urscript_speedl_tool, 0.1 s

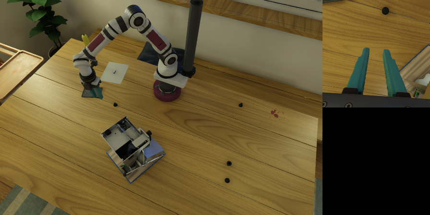R -325 869 655, 2 100 2, 96 -2 -26, 26. Camera 1054, 0 83 56, 100 1 0

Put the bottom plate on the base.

speedl(in_tool([0.181, -0.127, 0.082, 0.00, 0.00, 0.00]), a=5)
rq_move(172)
